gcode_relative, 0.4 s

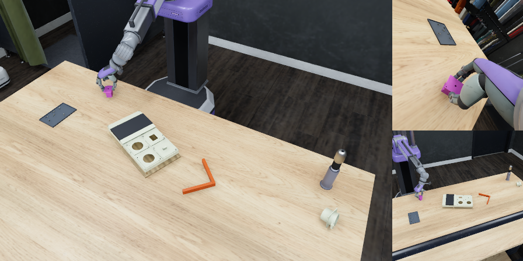R 720 48 47, -1 0 -100, 49 -87 0, 35, tips 15 24 121, 24 73 123, 6 74 122, -8 28 64, -17 31 57. Base. Camera 1632 1032 1021, -63 -33 -71, -47 88 1

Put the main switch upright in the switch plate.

G91 G1 X0.0 Y0.0 Z9.2 A0.0 B0.0 C0.0 S19.5
M100 (thumb) 0.1 1.1 0.1
